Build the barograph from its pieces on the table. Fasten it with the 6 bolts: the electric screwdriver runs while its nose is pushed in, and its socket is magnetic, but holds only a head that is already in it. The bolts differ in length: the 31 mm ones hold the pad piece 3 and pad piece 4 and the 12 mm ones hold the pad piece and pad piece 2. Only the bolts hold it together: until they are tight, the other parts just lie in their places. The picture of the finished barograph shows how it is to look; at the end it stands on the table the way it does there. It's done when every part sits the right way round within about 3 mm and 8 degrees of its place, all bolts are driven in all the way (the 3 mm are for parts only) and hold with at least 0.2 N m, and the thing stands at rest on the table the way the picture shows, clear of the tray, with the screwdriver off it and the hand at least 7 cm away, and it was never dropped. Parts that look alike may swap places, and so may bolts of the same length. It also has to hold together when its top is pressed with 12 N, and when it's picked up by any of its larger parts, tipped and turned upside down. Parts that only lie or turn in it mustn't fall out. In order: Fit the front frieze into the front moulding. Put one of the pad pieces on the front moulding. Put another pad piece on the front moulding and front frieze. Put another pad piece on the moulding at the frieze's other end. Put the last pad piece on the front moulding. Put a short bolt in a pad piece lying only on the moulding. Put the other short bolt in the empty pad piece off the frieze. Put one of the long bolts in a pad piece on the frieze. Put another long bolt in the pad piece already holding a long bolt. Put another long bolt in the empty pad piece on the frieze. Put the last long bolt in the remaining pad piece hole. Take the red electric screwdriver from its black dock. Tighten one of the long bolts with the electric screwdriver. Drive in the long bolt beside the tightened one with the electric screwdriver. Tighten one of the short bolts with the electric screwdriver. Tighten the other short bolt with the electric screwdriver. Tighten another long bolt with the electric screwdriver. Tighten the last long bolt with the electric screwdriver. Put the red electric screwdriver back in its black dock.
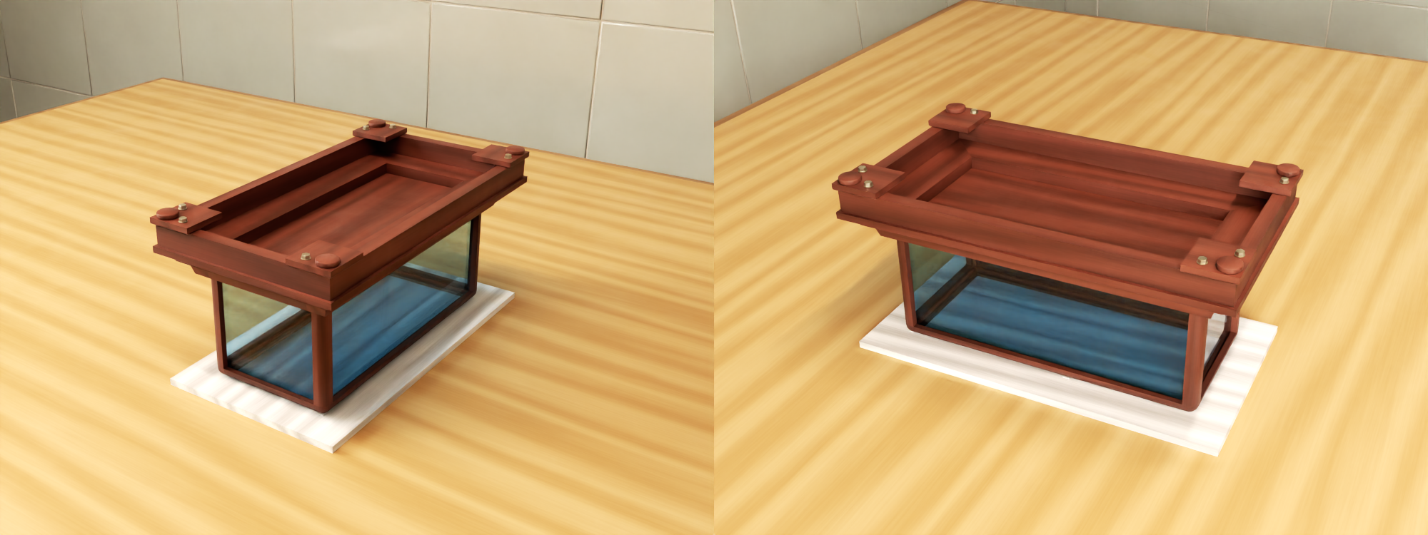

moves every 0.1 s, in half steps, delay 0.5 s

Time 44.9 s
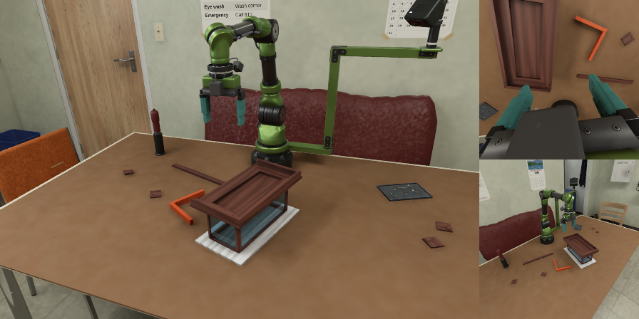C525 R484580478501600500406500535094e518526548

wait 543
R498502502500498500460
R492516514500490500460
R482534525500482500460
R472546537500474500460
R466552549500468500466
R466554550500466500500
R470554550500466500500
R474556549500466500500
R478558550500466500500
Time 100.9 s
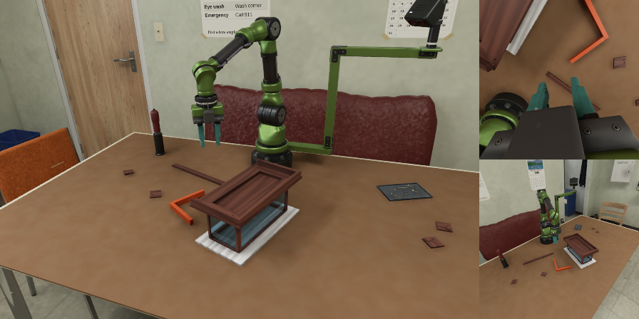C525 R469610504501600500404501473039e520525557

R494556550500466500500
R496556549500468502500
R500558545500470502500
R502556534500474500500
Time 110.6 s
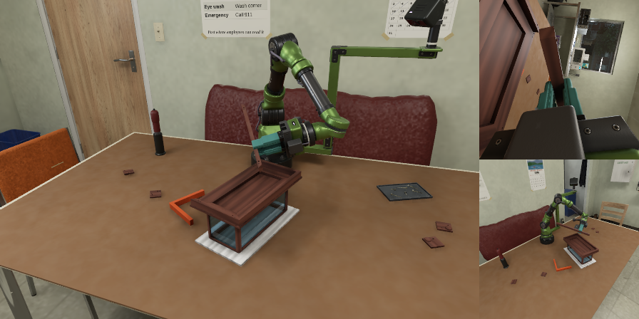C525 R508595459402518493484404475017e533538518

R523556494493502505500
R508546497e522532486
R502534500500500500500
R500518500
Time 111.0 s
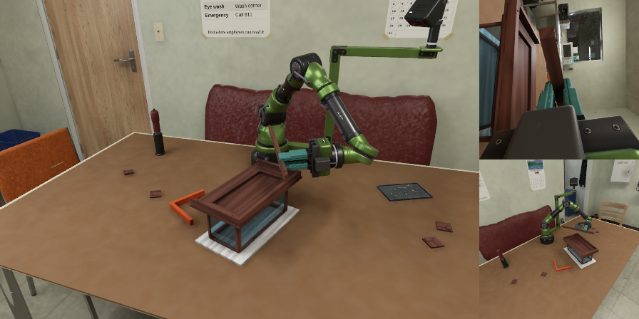C525 R524604454400503496497400496017e549553507

hold
hold
hold
hold
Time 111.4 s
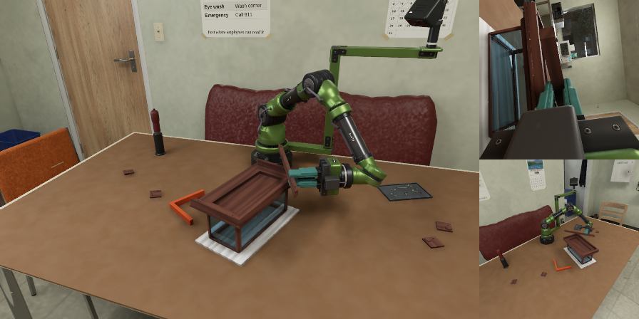C525 R528615453400500497500400500017e555561503

R500502502
R500508502
R500510500
R500508498
R500506498
R500506500
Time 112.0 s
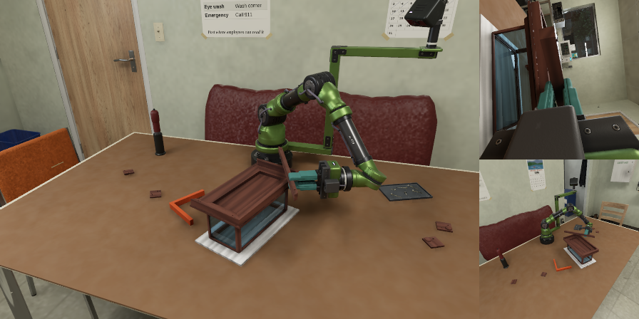C525 R528615453400500497500400500017e555562503

hold
R500504502
hold
R500502500
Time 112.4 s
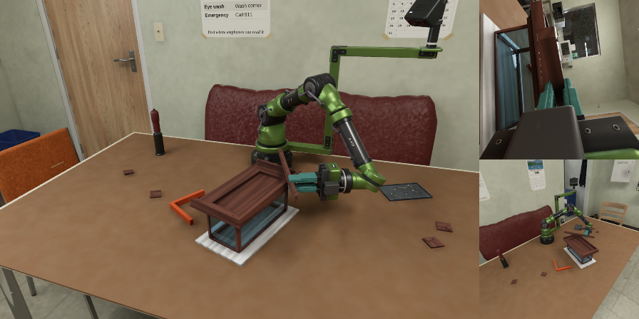C525 R527617453400500497500400500017e555563502

hold
hold
hold
R500502500500500500515
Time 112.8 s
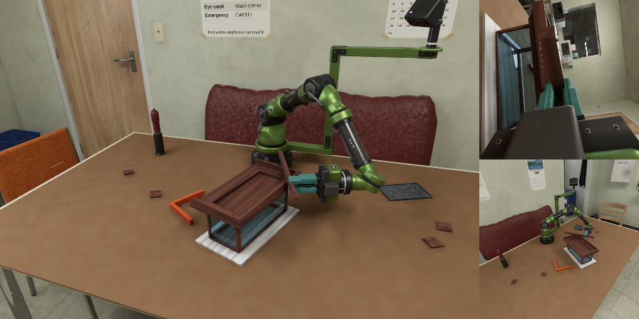C525 R528618453400500497500400499017e555563502

hold
hold
hold
hold
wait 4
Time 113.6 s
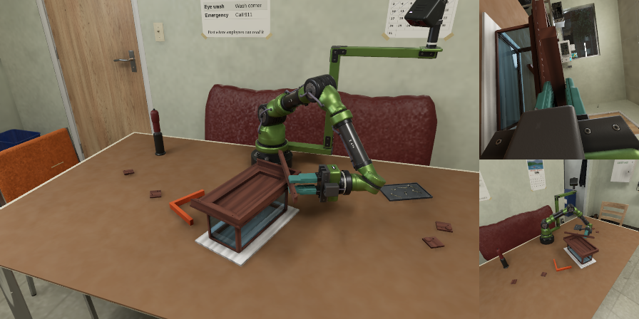C525 R528618453400499497501400499032e555564502

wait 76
R504500501
R516498501
R529492503500500498500
R541486505501500494500
R540482507504502485500
R516486509506506477500
R494490513509508468496
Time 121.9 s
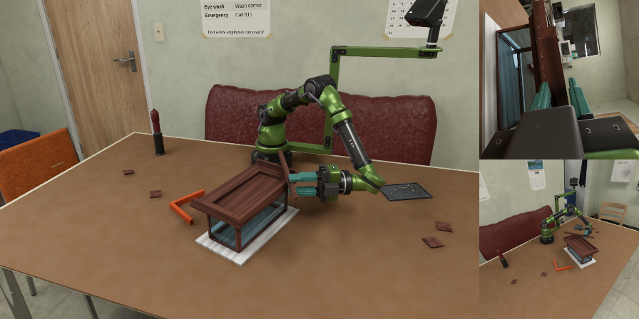C525 R529618453400500497500400499032e556564502

R489492516508506466500
R489492518508506466500
R489492518508508466506
R491494516508508466500
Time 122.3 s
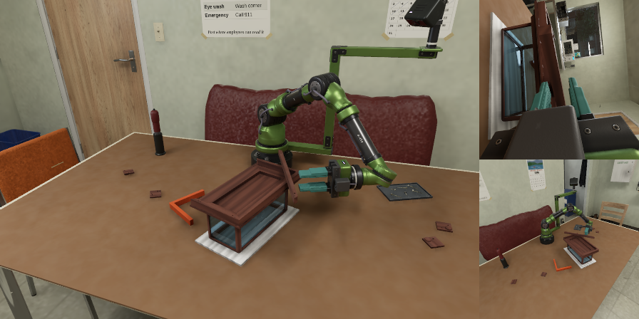C525 R536615454400508498492400498032e557560505

R493494515508506466500
R493494515508506466500
R493492515506508464500
R494490515506508464500
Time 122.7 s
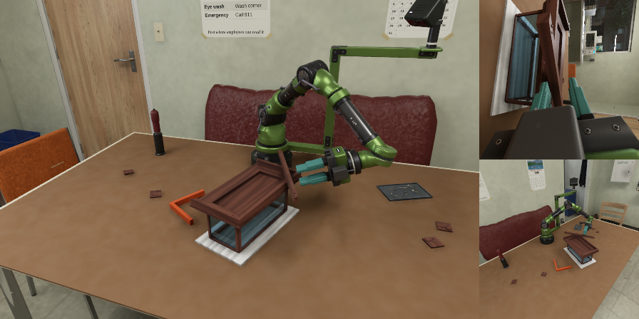C525 R534613458406533505467406492028e546551507

R494490515508506466500
R494490515508506466500
R494490515506508464500
R494490515506508464500
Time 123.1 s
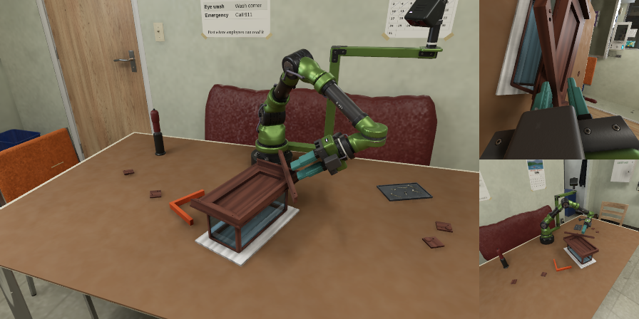C525 R532611462420559513440421488028e536544511

R494490515506508466500
R495490517506506466500e461486523
R497490517506506464500
R495488517506508464500
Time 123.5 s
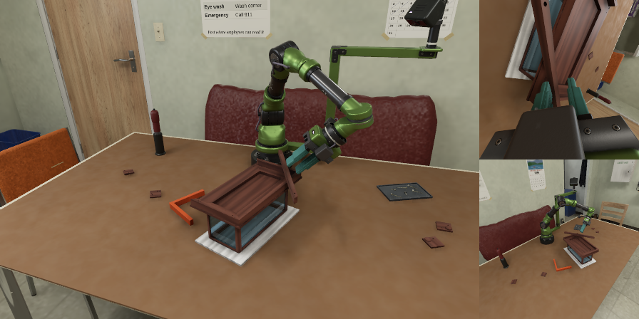C525 R531609465436574520423437488028e527539516

R495488517506508466500
R495488517506506466500
R494488515504506465500
R496496511505506469500
